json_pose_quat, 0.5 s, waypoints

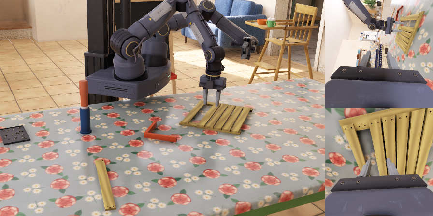R 443 -112 813, 0 0 -100, 99 -11 0, 45. L 521 226 981, 0 -100 0, -1 0 -100, 46. Base. Camera 802 -1833 1446, -30 88 -36, 94 33 2
{"right": {"position": [0.443, -0.112, 0.813], "rotation": [0.002, -0.745, -0.667, 0.000], "gripper": 0.045}, "left": {"position": [0.521, 0.226, 0.981], "rotation": [0.002, 0.003, -0.708, 0.706], "gripper": 0.046}, "base": [0.000, 0.000, 0.000]}

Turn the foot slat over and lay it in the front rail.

{"right": {"position": [0.393, -0.253, 0.850], "rotation": [0.002, -0.898, -0.440, -0.003], "gripper": 0.052}}
